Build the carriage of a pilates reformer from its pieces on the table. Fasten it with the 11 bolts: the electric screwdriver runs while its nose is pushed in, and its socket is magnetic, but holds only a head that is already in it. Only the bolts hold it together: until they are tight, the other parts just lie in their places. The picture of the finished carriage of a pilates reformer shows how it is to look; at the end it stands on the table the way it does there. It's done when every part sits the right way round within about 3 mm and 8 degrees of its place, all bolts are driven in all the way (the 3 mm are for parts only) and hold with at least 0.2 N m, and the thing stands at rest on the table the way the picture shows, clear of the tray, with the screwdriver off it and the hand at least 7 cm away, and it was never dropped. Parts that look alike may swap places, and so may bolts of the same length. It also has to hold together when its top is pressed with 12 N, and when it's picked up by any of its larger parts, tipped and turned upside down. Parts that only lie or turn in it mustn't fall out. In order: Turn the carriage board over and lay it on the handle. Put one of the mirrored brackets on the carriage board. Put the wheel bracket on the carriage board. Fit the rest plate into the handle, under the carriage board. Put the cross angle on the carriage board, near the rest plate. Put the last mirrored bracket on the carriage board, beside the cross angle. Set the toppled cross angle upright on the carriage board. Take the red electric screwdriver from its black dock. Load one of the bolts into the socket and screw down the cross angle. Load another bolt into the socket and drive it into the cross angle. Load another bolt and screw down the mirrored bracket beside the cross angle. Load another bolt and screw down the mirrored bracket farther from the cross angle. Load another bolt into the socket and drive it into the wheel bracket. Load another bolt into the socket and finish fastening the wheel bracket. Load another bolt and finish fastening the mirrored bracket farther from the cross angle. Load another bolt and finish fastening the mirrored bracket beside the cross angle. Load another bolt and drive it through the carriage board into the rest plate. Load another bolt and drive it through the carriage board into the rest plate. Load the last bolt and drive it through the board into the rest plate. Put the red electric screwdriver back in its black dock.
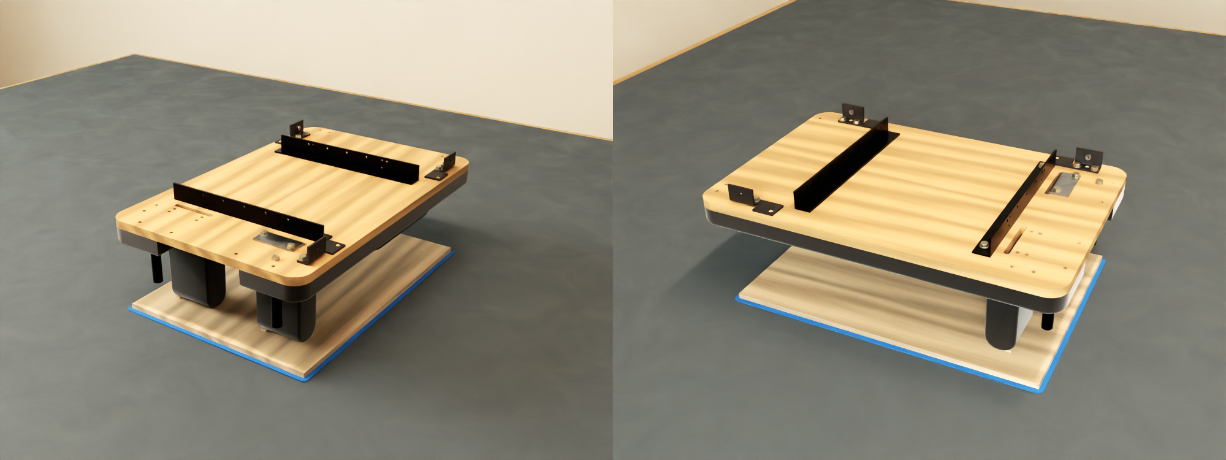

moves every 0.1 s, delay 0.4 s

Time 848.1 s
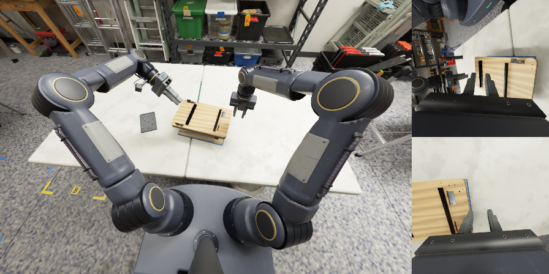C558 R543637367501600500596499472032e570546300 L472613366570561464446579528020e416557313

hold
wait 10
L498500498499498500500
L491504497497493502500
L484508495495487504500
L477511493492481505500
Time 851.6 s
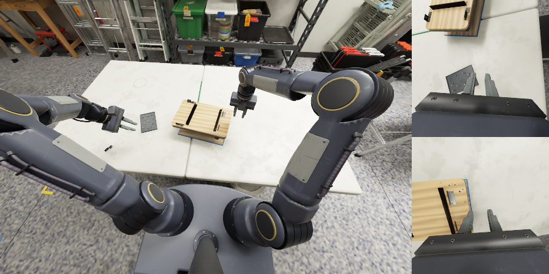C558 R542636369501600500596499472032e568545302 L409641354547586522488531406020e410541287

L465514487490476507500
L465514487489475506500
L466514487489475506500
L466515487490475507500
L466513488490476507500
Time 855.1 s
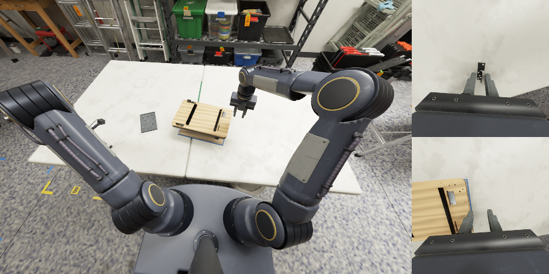C558 R542636368501600500596499472032e568545302 L361671338500600500584500445020e406555307

hold
hold
hold
hold
hold
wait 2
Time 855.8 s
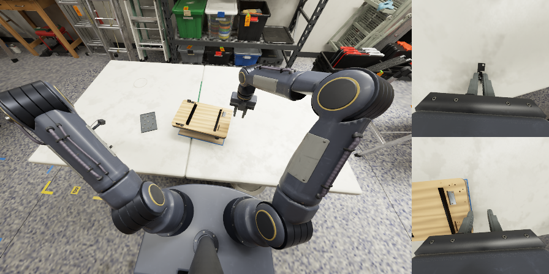C558 R542636368501600500596499472032e568545302 L361671338500600500584500445009e406555308

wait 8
R508498497 L501493500
R518495495 L502485500500501500500e502492493
R529491493 L506479505500505500500
R537488490 L512476512500511500500
R542488489 L517477520501517499500
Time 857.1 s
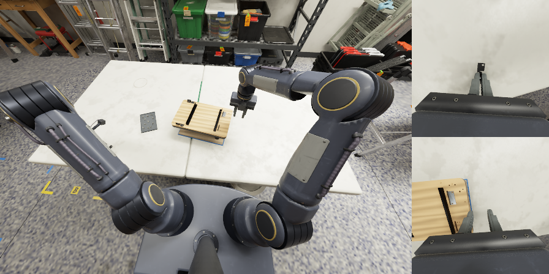C558 R542636368501600500596499472032e568545302 L361671338500600499584500445004e406555308

R542490489 L521480525501522499500
R542489489 L524481531500526499500
R541488489 L524482533500528499500
R537488491 L525483535501529498500
R530491493 L525483533501528499500
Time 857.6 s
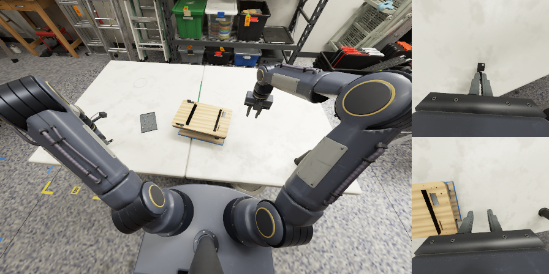C558 R558638363501600501596499472032e573548294 L365667343501600500572500431004e408557303

R519494495 L526483531501528499500
R509497498 L528484529501528499500
L530487527501528499500
L533489525501528499500
L536489525501528499500
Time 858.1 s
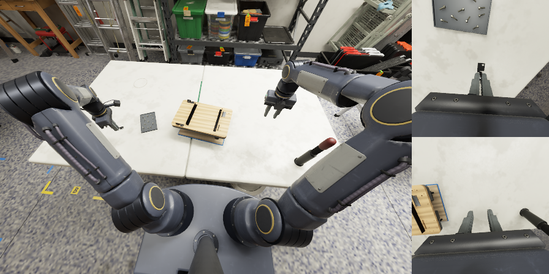C558 R578626360501600501596499472032e581539287 L380651362502600500528499404004e413549307

L535489525501528499500
L536488525501529499500
L534489524501527499500
L536490522501528499500
L538492519501528500500
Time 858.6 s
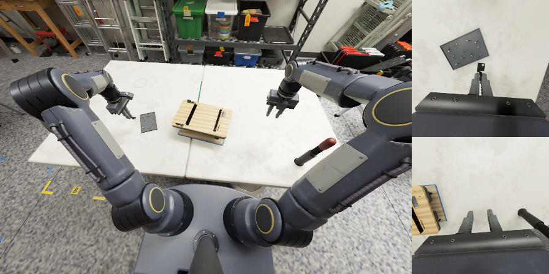C558 R581627358501600501596499472032e584540284 L396647372504600500482500402004e419551308

L539493518502528500500
L539494517502528499500
L538494515501527499500
L539493514501528500500
L539493513502528500500
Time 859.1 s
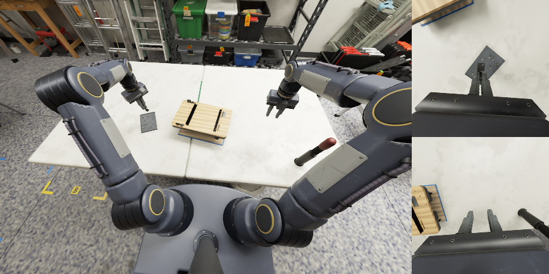C558 R581627358501600501596499472032e584540284 L416642385505600499435502424004e424554314

L541494513502528499500
L542495512501528499500
L544494510501528500500
L544493509502528500500
L545491509502528500500
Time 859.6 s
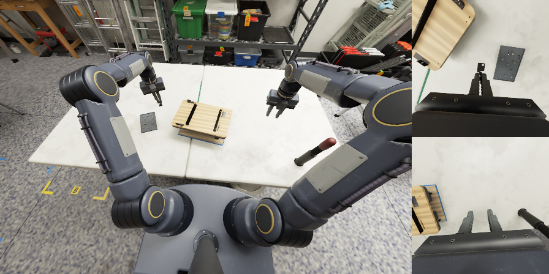C558 R581627358501600501596499472032e584540284 L436638393505600499406504466004e431556319

L546493507501528500500
L546495504501528500500
L544497501502528500500
L544497499502528500500
L545498497501528500500
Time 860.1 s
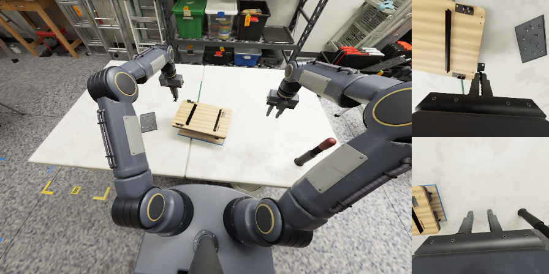C558 R581627358501600501596499472032e584540284 L462635400504600498403505523004e440560325

L543499495501528500500
L541500494501528500500e519510506
L542500495501528500500
L543502493501528500500
L543504489501528500500
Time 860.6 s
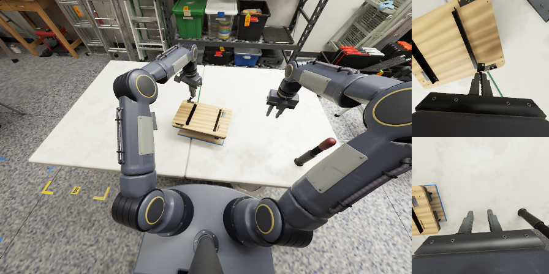C558 R581627358501600501596499472032e584540284 L486634400503600498427504569004e452564329

L542506486502528500500
L540507485502528500500
L539508485501527500500
L538510486500526500500
L534513488501523500500
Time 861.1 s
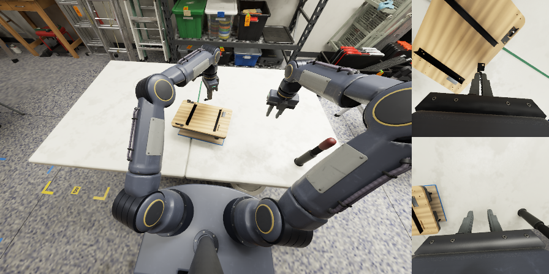C558 R582624359501600501596499472032e585537285 L510632397502600498472502596004e465566332

L527515489501519500500
L518514492501513500500
L510514495500507500500
L504510498
L500505499
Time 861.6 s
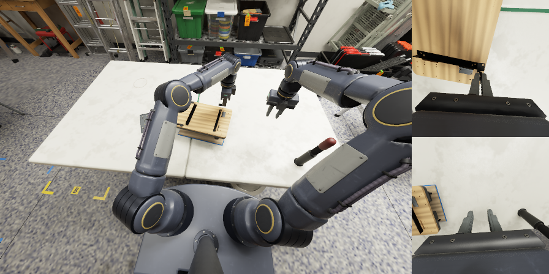C558 R582624359501600501596499472032e585537285 L530638390501600500519500598004e477571332

hold
hold
R499499499
hold
hold
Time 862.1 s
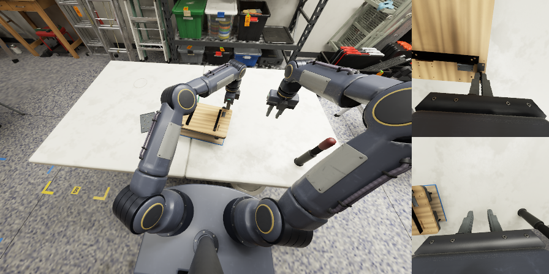C559 R578627359501600501596499473032e582540286 L530645389500600500526500596004e477577331

hold
hold
hold
hold
hold
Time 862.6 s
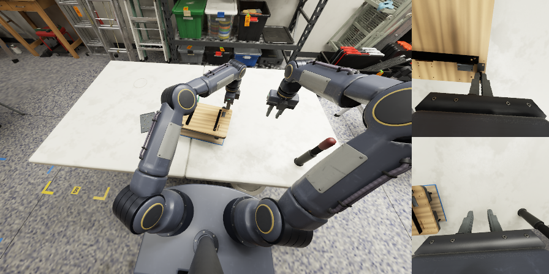C559 R578627359501600501596499473032e582540286 L530645389500600500526500596004e478577331

hold
hold
hold
hold
hold
hold
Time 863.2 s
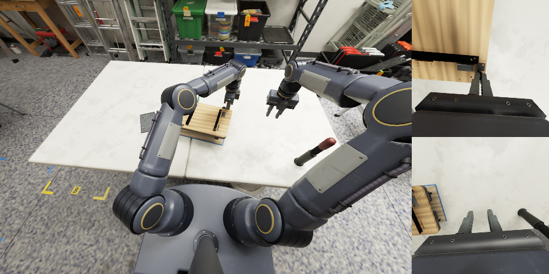C559 R578627359501600501596499473032e582540285 L530645389500600500526500596004e477577331

hold
hold
hold
hold
hold
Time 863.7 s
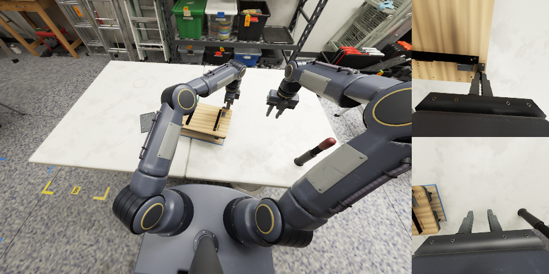C559 R578627359501600501596499473032e582540285 L530645389500600500526500596004e478577331

hold
hold
hold
hold
hold
hold
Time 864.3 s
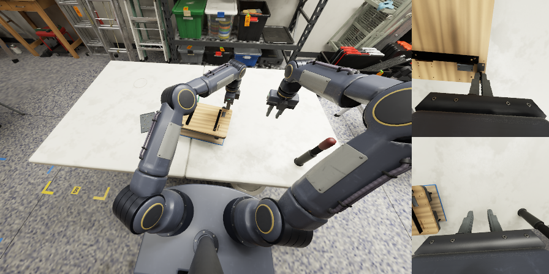C559 R578627359501600501596499473032e582540285 L530645389500600500526500596004e478577331

L498506500500500497500
L497510501499500494500
L496512502499500493500
L496513501
L496515500499499498500
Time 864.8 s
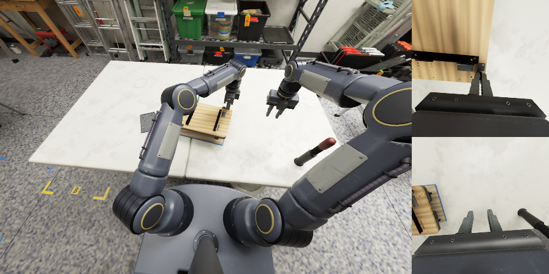C559 R578627359501600501596499473032e582540285 L530645389500600500526500596004e478577331

L496515500
L496514499
hold
L496512498
hold
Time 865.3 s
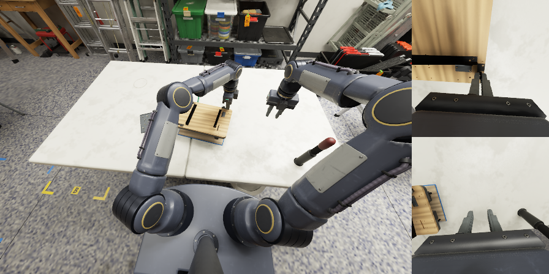C559 R578627359501600501596499473032e582540286 L530646390506600500527498596004e474576333

hold
L496511498499500499514
L496510498499500499510
hold
hold
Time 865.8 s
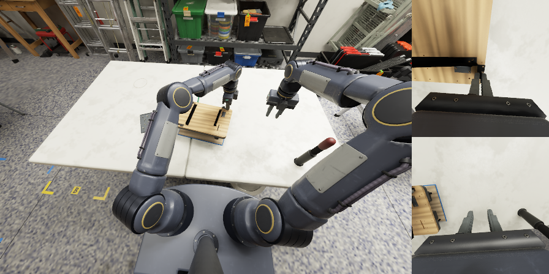C559 R578627359501600501596499473032e582540286 L530647390506600500527498596004e474576333

L498504498499499499510
L498498499
L498491499500499500521
L498482499
L498477498500500500522
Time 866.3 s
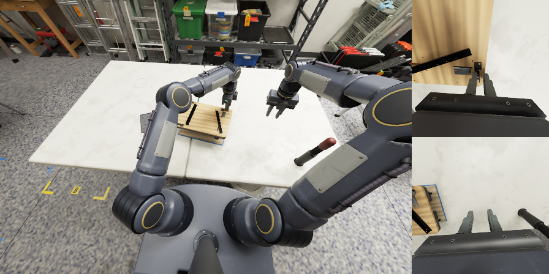C559 R581629359501600501596499473032e584542285 L532650390507600499528499596014e476578333

L498478499
L498484499
L499492499
L499497499
hold
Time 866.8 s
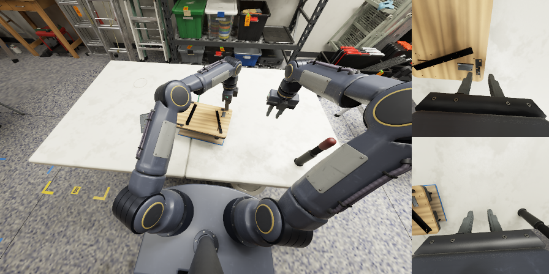C558 R582624359501600501596499472032e585537285 L533638390507600499528499596036e477571333

hold
hold
hold
hold
hold
hold
L499499499
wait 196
L499499499500500500495
L499501499500499500500
L499504499500498500489
L498507498500496500500
L498509498500495500495
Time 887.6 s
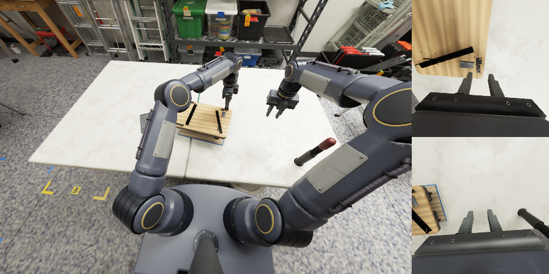C558 R582624359501600501596499472032e585537285 L533635390506600499528499596036e477570332

L498510498500495500500
L499510499500495500500
L498509499500495501500
L498509499500497500500
L499508499500498500500
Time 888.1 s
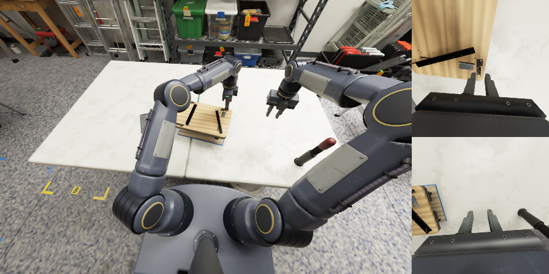C558 R582624359501600501596499472032e585537285 L533638390506600499523500597020e476570332

L500506499
L501503499
L500501499
hold
L499499499500500500480
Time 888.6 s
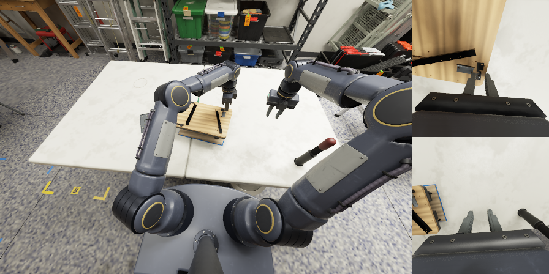C558 R582624359501600501596499472032e585537285 L532644390506600499516500599020e476572333

hold
hold
hold
hold
hold
hold
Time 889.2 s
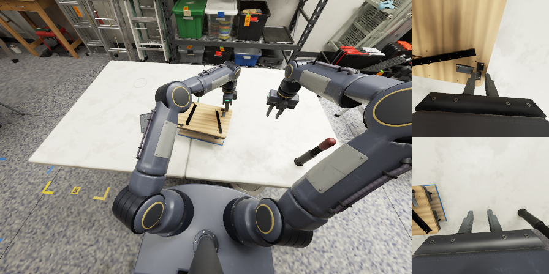C558 R582624359501600501596499472032e585537285 L533645390506600499516500599019e477572333

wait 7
L499498499
L499497499501501500500
L500495500501504501500
L501495499500506503500
L502497499500507504500
L502499500501508503500
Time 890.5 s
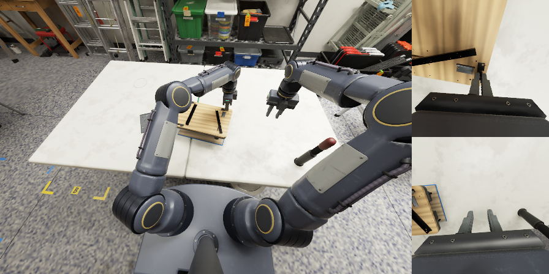C558 R582624359501600501596499472032e585537285 L533644389506600499516500599004e477572333

L501499499501506502500
hold
hold
hold
hold
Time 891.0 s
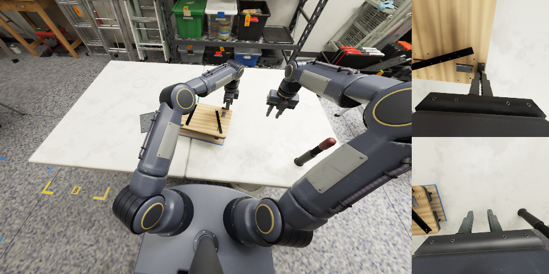C558 R582624359501600501596499472032e585537285 L534643390501600500526500597004e480574333

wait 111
L498500499
L497501500
L496502500500499499500
L498502500
L499501500
hold
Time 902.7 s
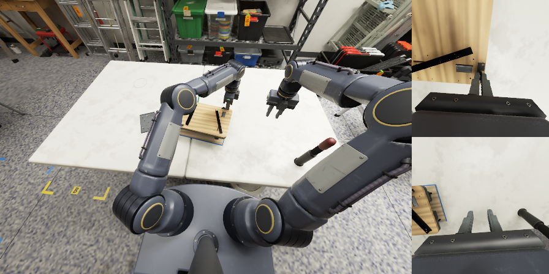C558 R582624359501600501596499472032e585537285 L534643390500600500528500596004e481574332

L499501499
L499501499
L499501500
hold
hold
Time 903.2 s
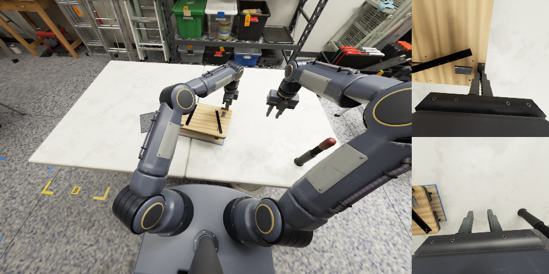C558 R582624359501600501596499472032e585537285 L533644390501600500527500596004e480574333

hold
hold
hold
hold
hold
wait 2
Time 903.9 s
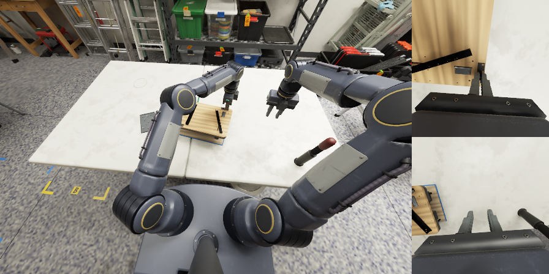C558 R582624359501600501596499472032e585537285 L533644390501600500527500596004e480574333

hold
hold
hold
L499501500
hold
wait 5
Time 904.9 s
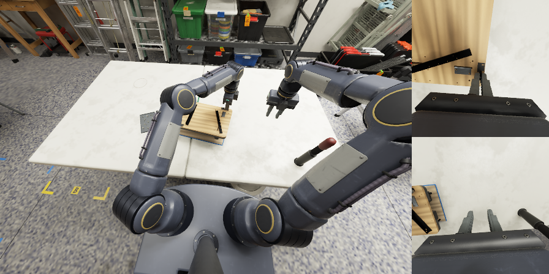C558 R582624359501600501596499472032e585537285 L533644390501600500527500596004e480574333

hold
hold
hold
hold
hold
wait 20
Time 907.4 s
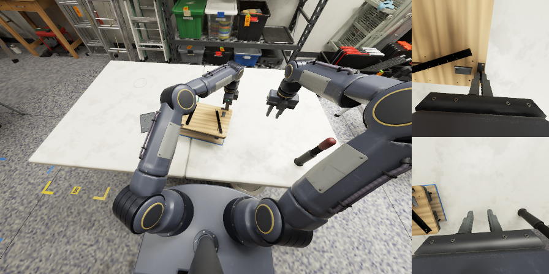C559 R578627359501600501596499473032e582540285 L529647390501600500526500597004e477577332

L499500499
hold
hold
hold
hold
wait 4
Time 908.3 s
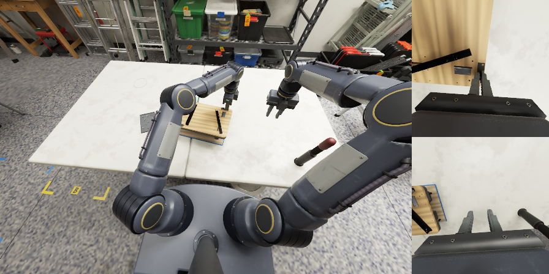C558 R582624359501600501596499472032e585537285 L533645390501600500527500596004e480574333

hold
hold
L499500498
L499500498500500500515
L499499498500500500510
hold
L499499499
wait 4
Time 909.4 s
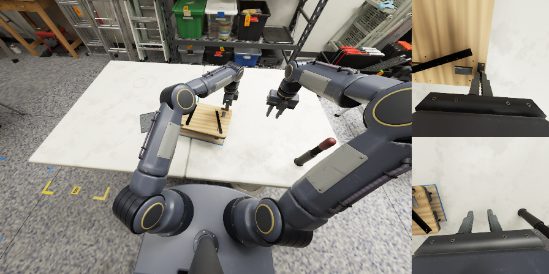C558 R582624359501600501596499472032e585537285 L533645390501600500527500596008e480574333

L499496499500500500510
L499491500
L499484500500500500521
L499479498
L499478498500500500515
L498480498
L498486498
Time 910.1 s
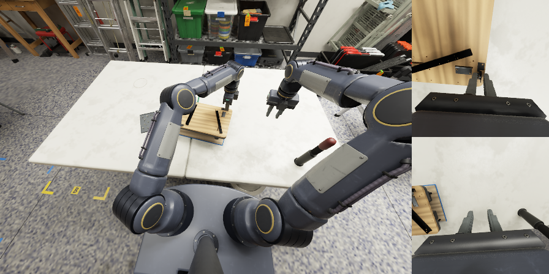C558 R582624359501600501596499472032e585537285 L533643390500600500527500596014e480574333

hold
hold
L499499499
hold
hold
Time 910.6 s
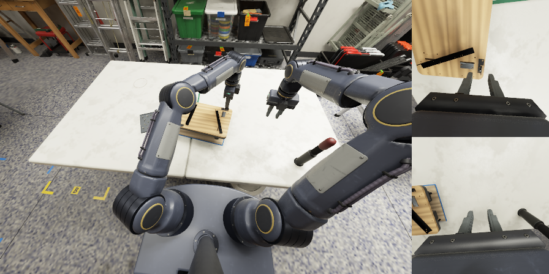C558 R582624359501600501596499472032e585537285 L533634390500600500527500596036e481571331

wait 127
L499499498500502500503
L496500492500507500500
L493500486500514500496e483489499
L491500482500520499500
L491500480500523499490
L490500476500525500500
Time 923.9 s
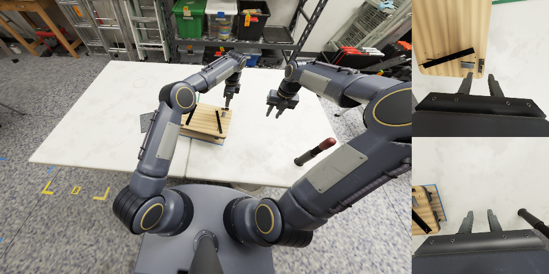C558 R582624359501600501596499472032e585537285 L533633389500600499529501596036e481571331

L489500475500526500500
L489501476500526500500
L489501476500526500496
L488501475500526500500
L488500476500526500497
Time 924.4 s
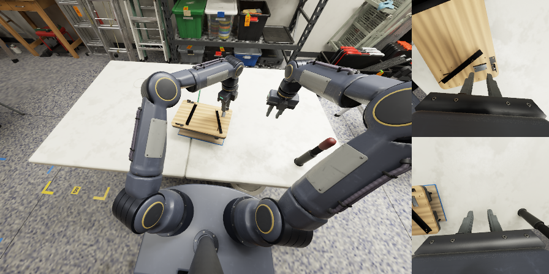C558 R582624359501600501596499472032e585537285 L529634380501600500560500580029e470562329

L488501476500526500500
L489502478500524500500
L491501481500520500500
L493500485500516500500
L496500491500509500500
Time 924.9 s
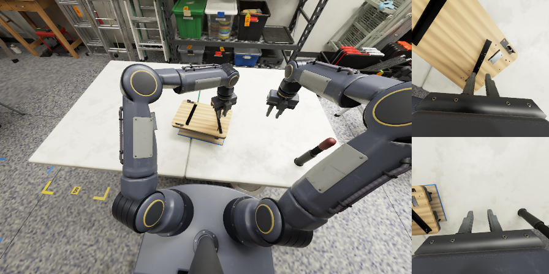C558 R582624359501600501596499472032e585537285 L523635368500600500591500542022e460556326

hold
hold
hold
hold
hold
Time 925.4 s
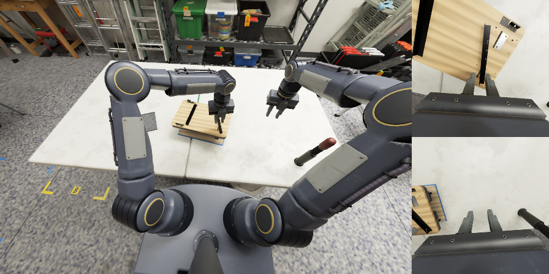C558 R582624359501600501596499472032e585537285 L519636359500600500600500510022e453553324

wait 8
L499501499
L500507500
L500514500
L500518500
L500518499
L500514499
L500509499
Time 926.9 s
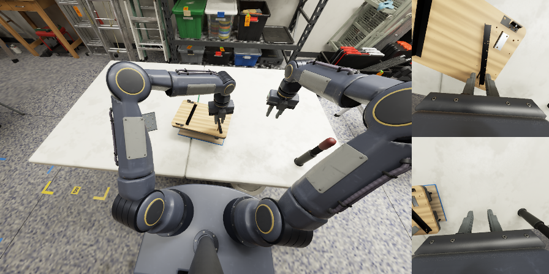C559 R578627359501600501596499473032e582540285 L516641359500600500599500511022e450556323

L500504499
hold
L499499499500499499478
hold
L499499499500500500500
